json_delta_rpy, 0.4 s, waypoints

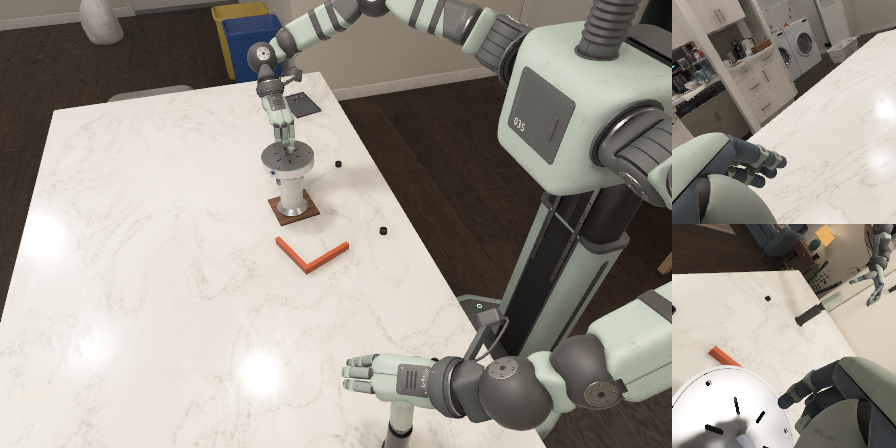R 533 -335 973, 2 8 -100, -9 99 8, 32, tips 12 8 105, 13 70 105, 5 36 62, -8 34 55. L 539 313 1028, -1 -45 -89, -92 36 -17, 81, tips 13 9 104, 18 -86 105, 4 -88 105, -10 -88 102. Base. Camera 691 588 1613, -21 -68 -70, -95 30 -1

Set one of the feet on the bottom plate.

{"right": {"position": {"x": -30.8, "y": -25.9, "z": 7.6}, "rotation": {"roll": 0.4, "pitch": 4.6, "yaw": -8.1}, "grip": 0.00, "thumb": {"thumb_x": 2.1, "thumb_y": 30.4, "thumb_z": -7.0}, "index": {"index_x": 3.0, "index_y": -29.6, "index_z": -7.0}, "middle": {"middle_x": 0.0, "middle_y": 0.0, "middle_z": -3.1}, "ring": {"ring_x": 0.0, "ring_y": 0.0, "ring_z": -2.0}}, "left": {"position": {"x": 0.0, "y": 0.1, "z": 0.0}, "thumb": {"thumb_x": 0.3, "thumb_y": 0.7, "thumb_z": -0.4}, "index": {"index_x": 0.1, "index_y": -2.1, "index_z": 0.0}, "middle": {"middle_x": 0.0, "middle_y": 0.1, "middle_z": 0.0}, "ring": {"ring_x": -0.1, "ring_y": 0.0, "ring_z": 0.0}}, "base": {"forward": -0.2, "left": 0.0, "turn_left": 0.0}}
